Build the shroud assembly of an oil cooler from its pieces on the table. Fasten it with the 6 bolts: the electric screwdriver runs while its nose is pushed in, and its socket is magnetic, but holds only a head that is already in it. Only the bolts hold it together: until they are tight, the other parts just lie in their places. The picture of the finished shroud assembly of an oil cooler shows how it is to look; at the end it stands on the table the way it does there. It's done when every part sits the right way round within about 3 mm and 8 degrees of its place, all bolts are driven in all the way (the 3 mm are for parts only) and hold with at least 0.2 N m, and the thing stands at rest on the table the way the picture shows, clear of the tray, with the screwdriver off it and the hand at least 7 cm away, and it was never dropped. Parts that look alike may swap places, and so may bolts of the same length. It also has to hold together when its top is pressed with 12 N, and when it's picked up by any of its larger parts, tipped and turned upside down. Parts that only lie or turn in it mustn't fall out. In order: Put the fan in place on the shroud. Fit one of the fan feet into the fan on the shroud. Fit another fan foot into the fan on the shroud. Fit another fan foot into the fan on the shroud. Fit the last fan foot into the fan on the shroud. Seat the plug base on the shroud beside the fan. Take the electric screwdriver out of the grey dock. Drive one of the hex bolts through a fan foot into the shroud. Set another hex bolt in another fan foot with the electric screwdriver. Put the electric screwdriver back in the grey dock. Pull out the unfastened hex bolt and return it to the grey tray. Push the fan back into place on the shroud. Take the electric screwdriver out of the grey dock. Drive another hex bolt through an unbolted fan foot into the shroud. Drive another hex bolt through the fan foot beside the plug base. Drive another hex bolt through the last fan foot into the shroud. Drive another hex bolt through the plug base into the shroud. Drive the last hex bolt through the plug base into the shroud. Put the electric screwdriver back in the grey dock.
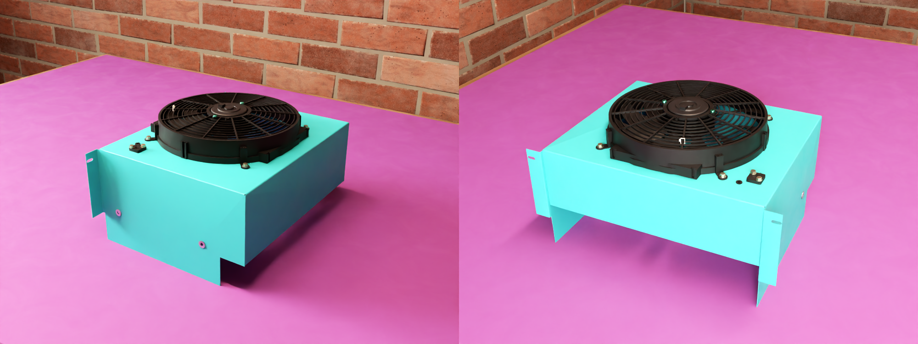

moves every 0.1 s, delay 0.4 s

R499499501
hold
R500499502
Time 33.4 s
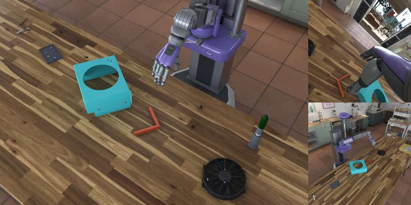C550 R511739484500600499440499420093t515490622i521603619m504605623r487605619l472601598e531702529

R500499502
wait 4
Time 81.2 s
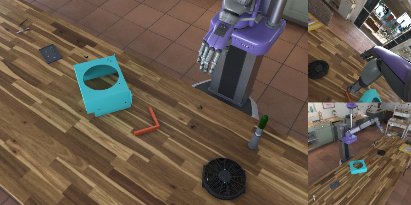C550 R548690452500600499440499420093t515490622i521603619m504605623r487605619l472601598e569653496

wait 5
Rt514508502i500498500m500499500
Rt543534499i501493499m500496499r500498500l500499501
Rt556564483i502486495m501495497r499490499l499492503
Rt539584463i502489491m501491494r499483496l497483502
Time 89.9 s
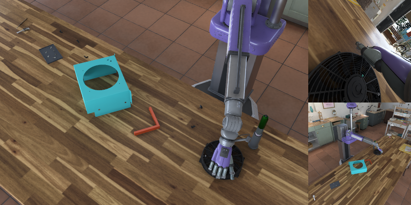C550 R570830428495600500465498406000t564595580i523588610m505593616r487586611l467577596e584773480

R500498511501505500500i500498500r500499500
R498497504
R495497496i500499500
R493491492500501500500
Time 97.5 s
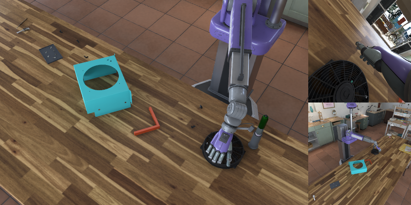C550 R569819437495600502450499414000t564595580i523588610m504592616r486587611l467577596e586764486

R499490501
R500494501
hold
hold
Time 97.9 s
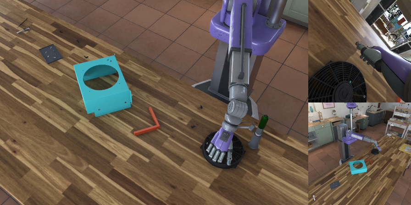C550 R569815437495600502450499414000t564595580i523588610m504592616r486587611l467577596e586761486

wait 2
B499498500
B495490500
B488477500
R498497503 B482465500
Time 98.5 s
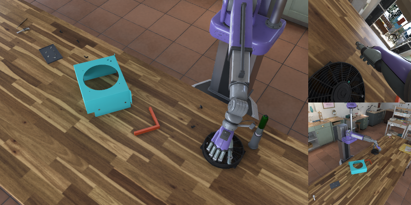C550 R569814437495600502450499414000t564595580i523588610m504592616r486587611l467577596e587760486

B478456500
B475450500
B474448500
B475451500
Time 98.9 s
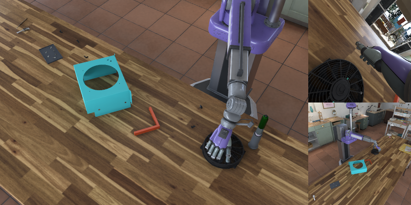C550 R566814443495600502450499414000t564595580i523588610m504592616r486587611l467577596e582759495

B478457500
B483466500
B490480500
hold
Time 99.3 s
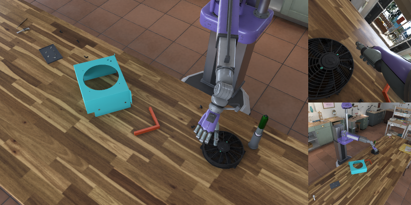C550 R555814465495600502450499414000t564595580i523588610m504592616r486587611l467577596e571760517

hold
hold
hold
hold
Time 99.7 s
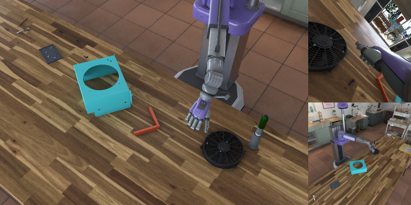C550 R548814478495600501450499414000t564595580i523588610m504592616r486587611l467577596e566760526

hold
hold
hold
hold
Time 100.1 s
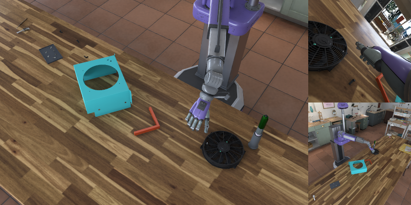C550 R549814477495600502450499414000t564595580i523588610m504592616r486587611l467577596e566760526

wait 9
R501499500
R506499492500498500500
R513499482500495500500
R520499471500492500500
R524500464499490499500
R527501460499489499500
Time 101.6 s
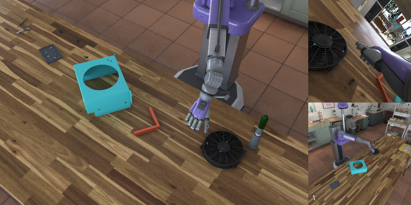C550 R549814477495600502450499413000t564595580i523588610m504592616r486587611l467577596e567760525

R528502460499489499500
R529503460500488500500
R529504460499488500500
R527507462499488500500
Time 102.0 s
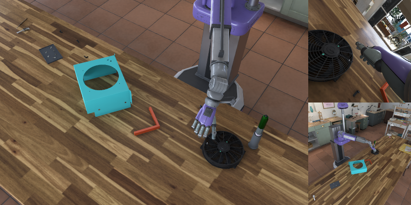C550 R558815463496600501461499408000t564595580i523588610m504592616r486587611l467577596e572760512

R526511465499488500500
R520513473499490500500
R514513483500492500500
R507508493500495500500
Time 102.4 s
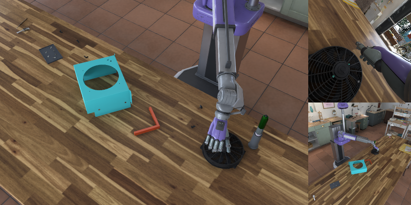C550 R570816446495600501477499403000t564595580i523588610m504592616r486587611l467577596e578762496

R502502499
hold
hold
hold
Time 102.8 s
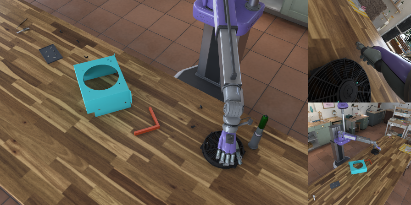C550 R577822435494600501490500400000t564595580i523588610m504592616r486587611l467577596e581767488

hold
hold
hold
hold
hold
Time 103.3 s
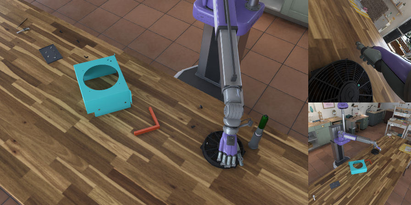C550 R577822435494600500491500400000t564595580i523588610m504592616r486587611l467577596e581767488

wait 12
R500503501
R499512500500500499500
R498518501
R499517504
R500510507
R500503509
R499500511499501500500
R499499514500502500500
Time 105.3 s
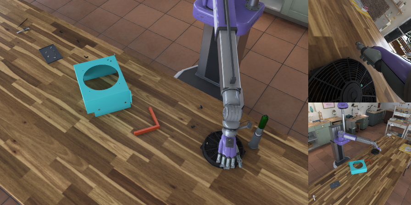C550 R577828435495600500491500400000t564595580i523588610m504592616r486587611l467577596e580773488

R499500515500503500500
R499500516500503500500
R498501518501504500500r501496500
R497500522501507500500i500496500
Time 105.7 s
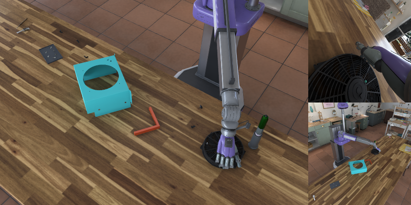C550 R577830438495600499490499401000t564595580i523590609m504593616r486589611l467577596e580774492

R497499526501509500500i500495500m501498500r501495500
R496500529501510500500
R496500529500510500500r500495500
R497499529500510500500m500499500
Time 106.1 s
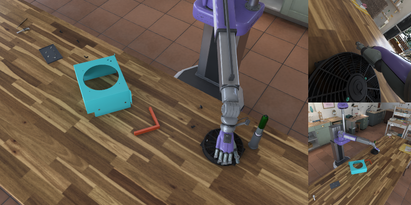C550 R576830444495600499485499401000t564595580i524592609m504594616r486590611l467577596e581774498

R499499530501510500500i499497500
R500499530501511500500i499497500r500496499
R501499529500511500500
R502499529500510500500
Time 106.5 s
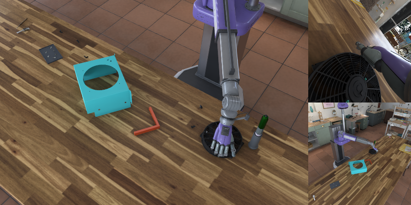C550 R575830455495600500471498404000t564595580i524589609m505593616r487588611l467577596e584774509

R503499529500510500500
R504499529501510500500
R505499529501510500500r499497500
R506499529501511500500r500498500
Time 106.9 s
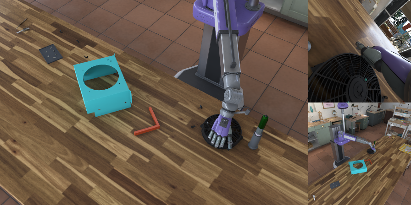C550 R575830467496600501457499410000t564595580i523589610m505593616r487587610l467577596e587773519

R507499529500511500500i500498500r500498501
R508499528500510500500
R509499527501510500500
R511499527501510500500
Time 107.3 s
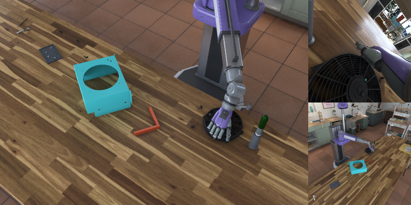C550 R577830478496600502445499417000t564595580i523589610m505593616r486587610l467577596e592773528

R511499526500510500500
R512499526500510500500
R512499524500509500500
R510499519501508500500r500496499
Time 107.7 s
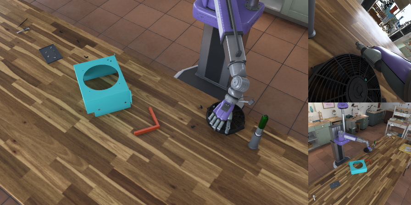C550 R580830489496600502433499426000t564595580i523589610m505593616r486588611l467577596e598772536

R508499514501506500500
R504499508500504500500i500497500
R500498503500503500500
R494497497
